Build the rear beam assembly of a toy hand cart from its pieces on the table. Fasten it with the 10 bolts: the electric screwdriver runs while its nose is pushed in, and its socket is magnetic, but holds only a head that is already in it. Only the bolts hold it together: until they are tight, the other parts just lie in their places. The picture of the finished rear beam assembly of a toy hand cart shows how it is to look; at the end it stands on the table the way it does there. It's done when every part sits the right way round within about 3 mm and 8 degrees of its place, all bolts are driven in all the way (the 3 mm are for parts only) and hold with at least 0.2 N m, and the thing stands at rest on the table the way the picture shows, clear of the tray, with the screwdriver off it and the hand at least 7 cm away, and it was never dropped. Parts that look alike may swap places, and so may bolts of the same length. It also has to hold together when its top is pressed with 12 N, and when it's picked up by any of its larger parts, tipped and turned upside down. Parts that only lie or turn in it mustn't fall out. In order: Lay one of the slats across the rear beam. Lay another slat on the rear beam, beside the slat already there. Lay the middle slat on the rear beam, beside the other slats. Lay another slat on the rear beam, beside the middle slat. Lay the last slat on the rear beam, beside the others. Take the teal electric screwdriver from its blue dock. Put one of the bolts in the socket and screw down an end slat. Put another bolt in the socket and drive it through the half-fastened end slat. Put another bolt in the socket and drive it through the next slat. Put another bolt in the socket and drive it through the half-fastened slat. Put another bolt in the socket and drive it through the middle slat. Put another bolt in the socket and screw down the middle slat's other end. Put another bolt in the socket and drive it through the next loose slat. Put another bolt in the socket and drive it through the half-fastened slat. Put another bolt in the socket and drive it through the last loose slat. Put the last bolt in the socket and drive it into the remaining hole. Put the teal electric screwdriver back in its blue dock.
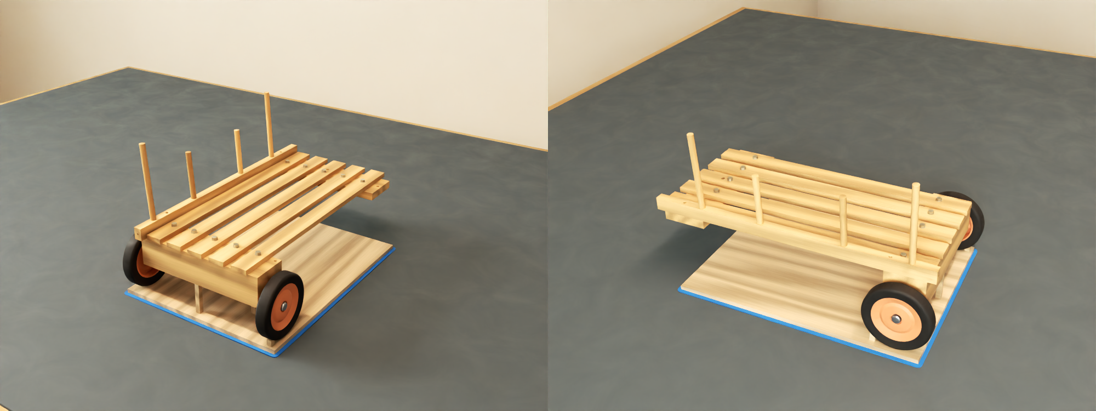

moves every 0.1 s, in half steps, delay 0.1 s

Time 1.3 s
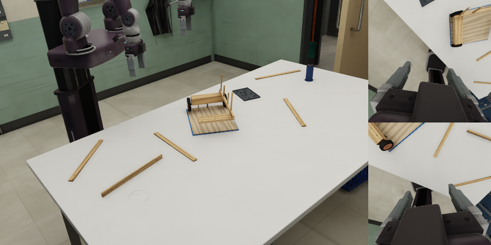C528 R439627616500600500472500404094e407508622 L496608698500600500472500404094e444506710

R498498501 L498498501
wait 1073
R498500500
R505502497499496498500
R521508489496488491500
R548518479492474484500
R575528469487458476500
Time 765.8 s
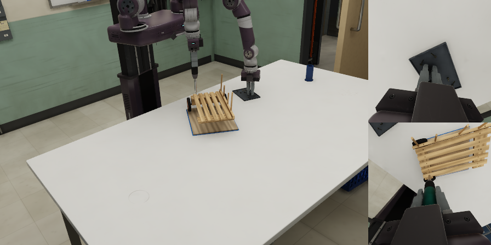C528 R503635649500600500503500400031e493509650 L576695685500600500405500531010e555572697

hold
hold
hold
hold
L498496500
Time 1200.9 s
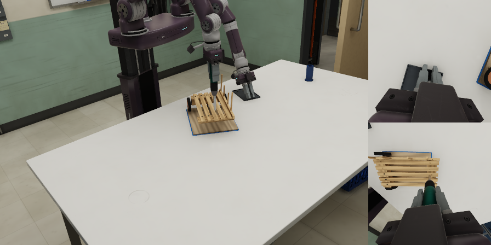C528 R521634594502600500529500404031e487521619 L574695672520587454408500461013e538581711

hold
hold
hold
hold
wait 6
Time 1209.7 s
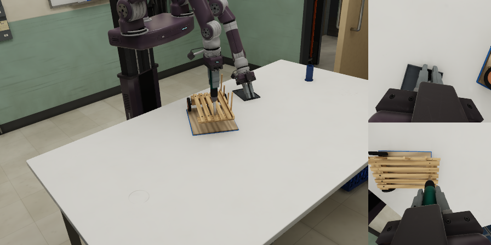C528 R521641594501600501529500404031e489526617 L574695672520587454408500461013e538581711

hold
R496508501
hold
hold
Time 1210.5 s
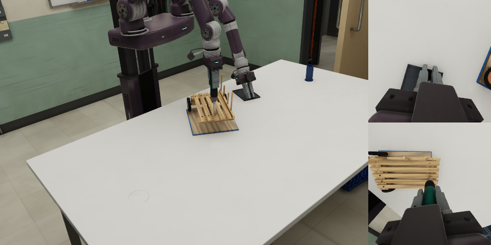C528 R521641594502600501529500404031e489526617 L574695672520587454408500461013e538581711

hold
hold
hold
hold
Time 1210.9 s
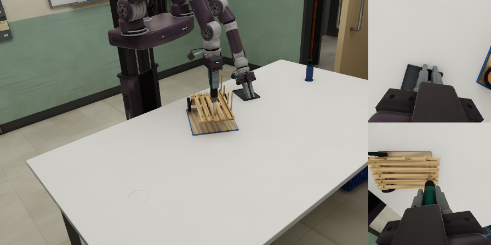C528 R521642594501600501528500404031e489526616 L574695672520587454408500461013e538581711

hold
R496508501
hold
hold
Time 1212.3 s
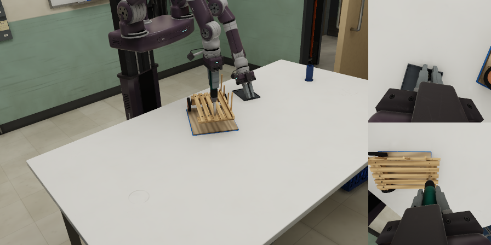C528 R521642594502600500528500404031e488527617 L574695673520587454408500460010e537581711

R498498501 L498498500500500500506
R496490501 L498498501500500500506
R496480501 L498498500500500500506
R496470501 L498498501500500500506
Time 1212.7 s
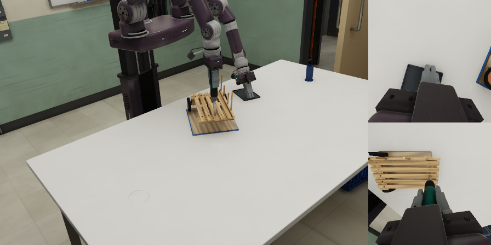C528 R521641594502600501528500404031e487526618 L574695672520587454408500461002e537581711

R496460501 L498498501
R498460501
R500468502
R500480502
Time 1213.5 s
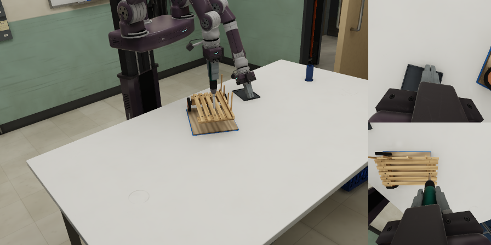C528 R520632593501600501528500404031e484521620 L574695672520587454408500461002e538581711

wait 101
L498494501
L496486501500498500500e503486497
L492474500499494504500
R497496505500500498500 L486466499500486510500e509460488
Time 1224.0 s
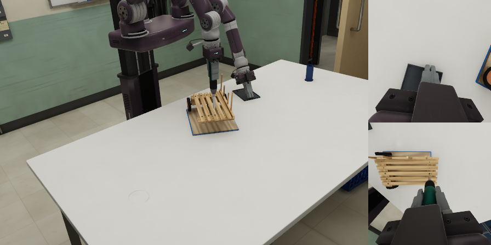C528 R520632594501600501528500404031e484520620 L574694673520587454408500460002e537580711

R495494513501500496500e492498506 L475464500502476519500
R492492525504500493500 L467462502502464525500e512444476
R485490544509500490500e478488515 L456464504503456532500
R482482559512498482500 L454460503504448534500
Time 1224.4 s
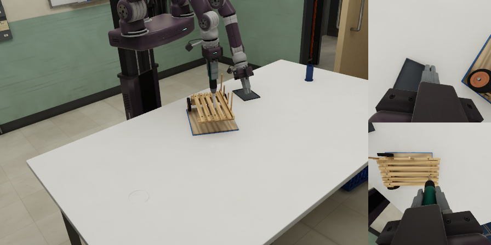C528 R520632596504600502528501404031e484519621 L569687673517589458417490445002e538570708

R472482584517496479500 L445464505505442538500
R469474593520496476500 L444458503506440536500
R471478598520498476500 L442462503508440535500
R473480596521498474500 L446464504509442533500
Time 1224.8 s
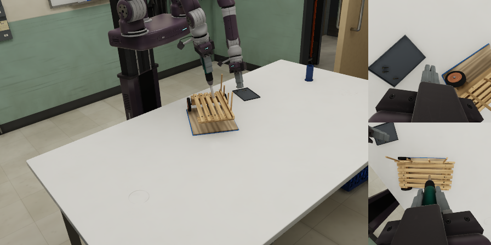C528 R515628612518597513530507405031e476513626 L559679673509594467451475417002e539557702

R471480594521496474500e455490533 L447464506509442531500
R472480592518496476500 L447466506511440531500
R474480591518496476500 L446464504513438530500
R477482589518498476500 L443464505516438528500
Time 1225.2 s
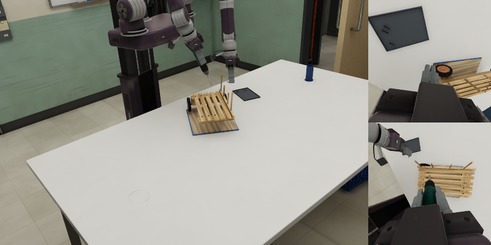C528 R510625632535590526534514407031e466510634 L548671674501597475497475403002e539546695

R477484587518498477500e474504525 L446464504516438527500
R481490578515496479500e493504511 L448468504517442525500
R491498562512498484500e507508504 L456472502516450520500
R498506545509498490500e514512501 L467478502511462515500e497478477
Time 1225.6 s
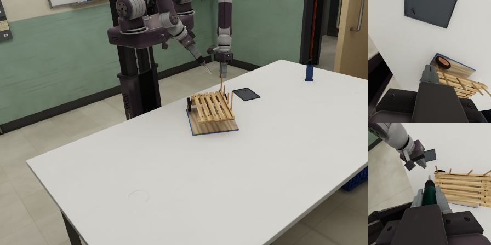C528 R506622649549579537538519409031e460511640 L537663675491598485542490410002e539537686

R501508529 L477484503508474510500
R502510517e517512498 L483490504505484505500
R504506511500500498500
R503502505
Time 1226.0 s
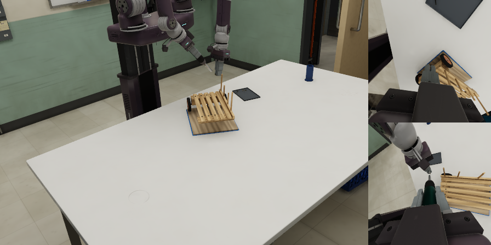C528 R506625656551576540540520411031e463514640 L532660675487599489561500421002e539534682

hold
hold
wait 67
L498496501
L494494501501500502500
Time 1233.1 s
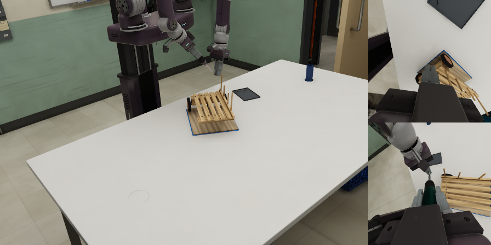C528 R507626656552576540540520410031e464514640 L532660675486598489561500421002e539534682

L492492500501502502500
L492492500501504502500
L494492499
L494494499
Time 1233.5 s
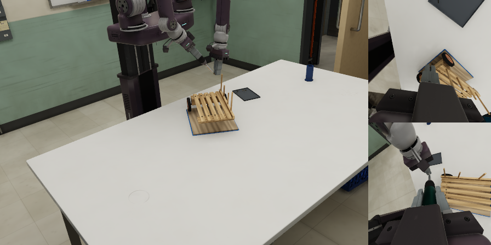C528 R507626656552576540540520410031e464514640 L531659675485598490560501420002e539532681

L494494499
L492492498
L492490498
L495490497
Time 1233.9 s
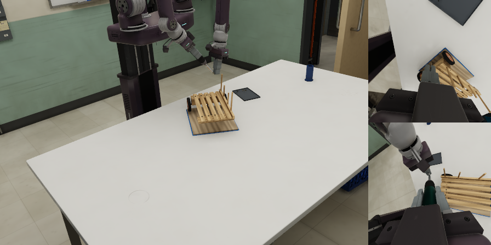C528 R507626656552576540540520410031e464514640 L530657674485598491560502420002e538531680

L497492497
L498494500
L498496501
L498496501
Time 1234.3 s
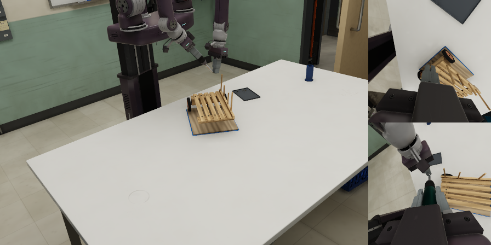C528 R507626656552576540540520410031e464514640 L529656673485598491560502420002e537530680

L496496501
hold
L500498502
L500498500
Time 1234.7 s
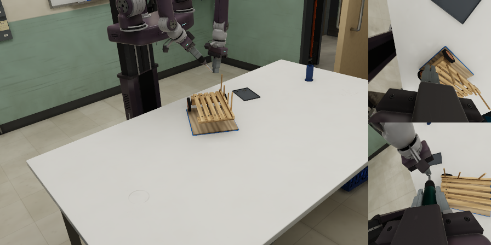C528 R507625656552576540540520411031e464514640 L529656673485598491560502420002e536530680

hold
L498498501
hold
hold
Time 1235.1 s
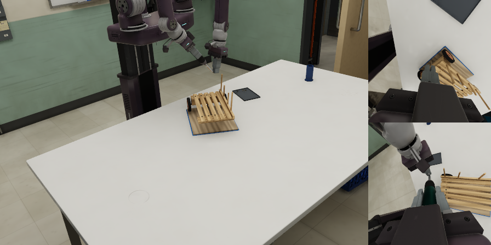C528 R507625656552576540540520410031e464514640 L529656673485598491560502420002e537530680

hold
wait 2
L498498500502502500500
L496498499503506503500
L494496501507510506500
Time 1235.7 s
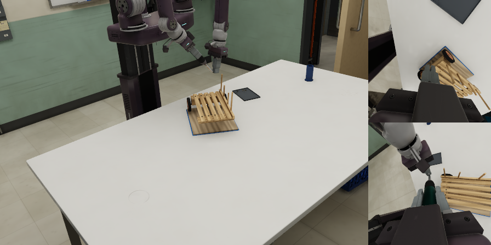C528 R507625656552576540540520410031e464514640 L529656673485598491559502420002e537530679

L494496499506512508500
L496498499505510505500
L496498501500500502500
L498498501495492497500
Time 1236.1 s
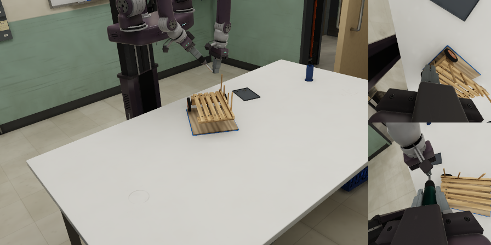C528 R507625656552575540540520410031e464514640 L529656673481598497553508416002e539530676

L500498502491488494500e495500511
L499498504491488494500
R498496501 L497498503491488494500
L497498503492486492506
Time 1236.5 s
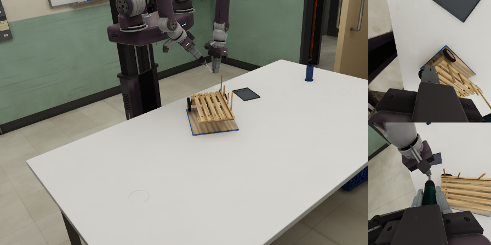C528 R507626656552576540540520410031e464514640 L528656673484598491559502419002e538530678

L497500503492486492500
L497498503493488494500
L498498501497494497490
L498498501
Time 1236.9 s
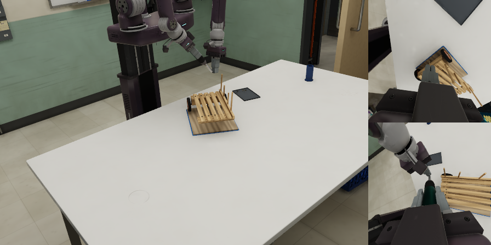C528 R507625656552576540540520411031e464514640 L528656673490598484567495426001e535530681

hold
hold
hold
L496498501500500500506
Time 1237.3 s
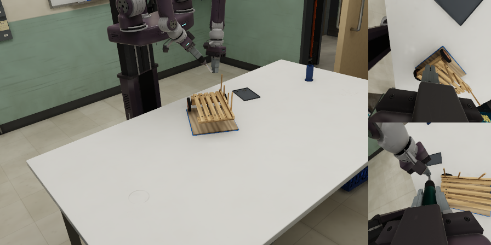C528 R507625656552576540540520411031e464514640 L528656673491598484567494426002e534529681

hold
L498498501
hold
hold
hold
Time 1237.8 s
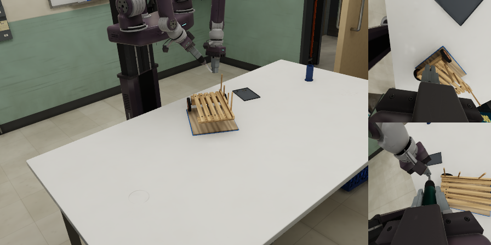C528 R507625656551576540540520411031e464514640 L528656673491598484567494426002e534529681

L499500504
L499502504
hold
L500500502
hold
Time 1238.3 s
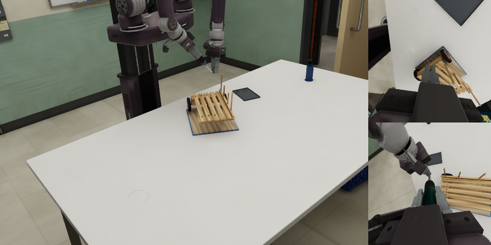C528 R507626656551576540540520411031e464514640 L528656673490598484567494426002e535530682

hold
hold
hold
L500500502
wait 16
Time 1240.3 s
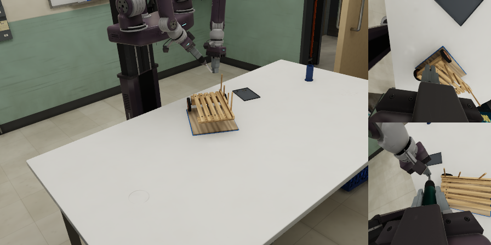C528 R507626656552576540540520411031e464514640 L528656673490598484567494426002e535530682

hold
hold
hold
hold
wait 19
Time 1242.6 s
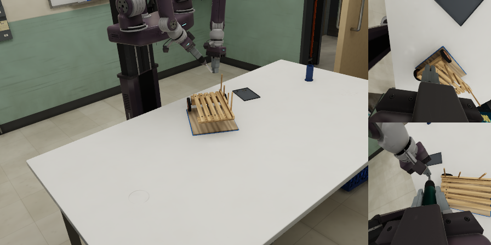C528 R507626656552576540540521411031e464514640 L528656673490598484567494426002e535530682

hold
hold
hold
hold
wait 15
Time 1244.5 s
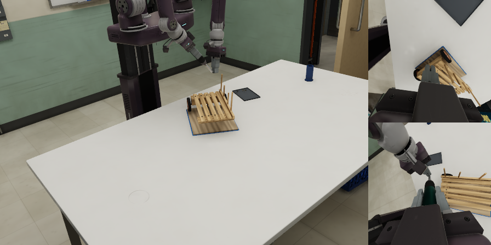C528 R507626656552576540540521411031e464514640 L528656673490598484567494426002e535530682

hold
hold
hold
hold
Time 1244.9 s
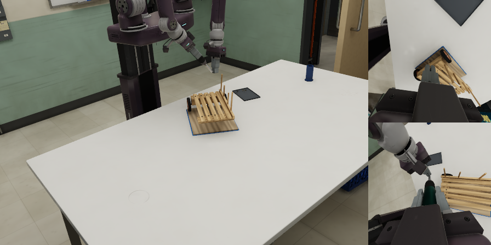C528 R507626656551576540540521411031e464514640 L528656673490598484567494426002e535530682

hold
hold
hold
hold
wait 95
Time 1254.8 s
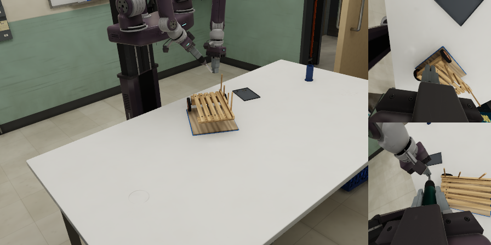C528 R507626656552576540540521411031e464514640 L528656673491598484567494426002e535530682

hold
hold
hold
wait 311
L498500501500500500514
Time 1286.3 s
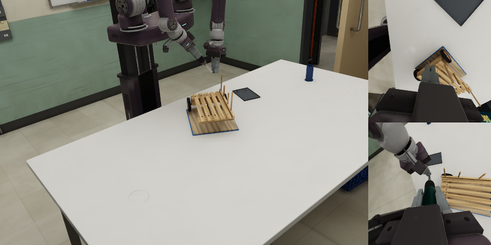C528 R507626656552576540540520411031e464514640 L528656673491598484567494426002e535530682

L498500501500500500508
hold
hold
hold
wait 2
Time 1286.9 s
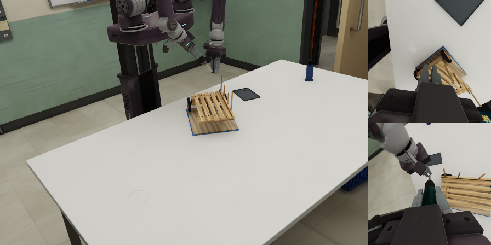C528 R507625656552576540540520410031e464514640 L528656673490598484567494426010e535530681

R496494501
R494490499
R493486494500500502500
R494486492497500503500e505480497 L501500502
R502490492492500508500 L505500505
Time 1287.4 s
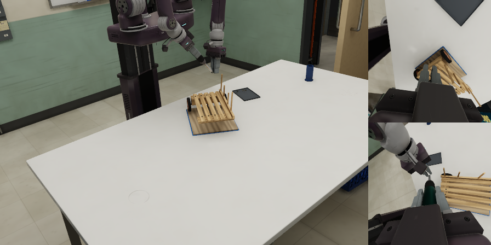C528 R506624655551576540540520410031e463513640 L528656673490598484567494426010e535530681

R512498495486500517500 L512500511498502500500
R526508496479500526500 L522500522499508498500
R538514497476500531500 L530502528499518496500
R544516498476500533500 L534508529499532494500
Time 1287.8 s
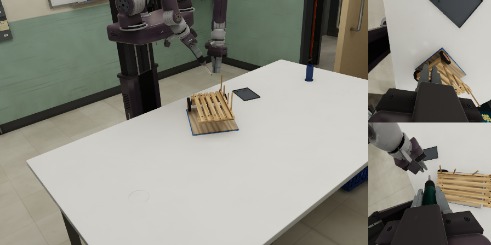C528 R509624653541586532537516409031e467508643 L531656675491598483565493424010e538530684

R539514499477500529500 L533512524500540492500
R529510499483500521500 L524512518500538492500
R519504498489500514500 L514508511499530494500
R513502497491500510500 L508504508499526494500
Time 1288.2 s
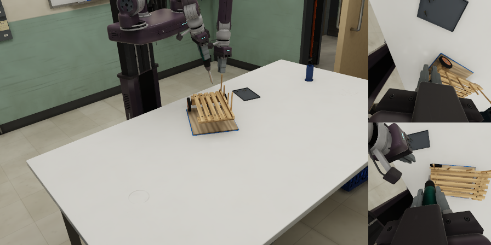C528 R517628653520597516535508407031e484506647 L538659680491598485544490411010e542533689

R513500497491500510500 L508504508499526494500
R517502498491500510500 L508506508499526496500
R518506502491500510500 L514510510499532496500
R518510502491500510500 L518512510499538494500
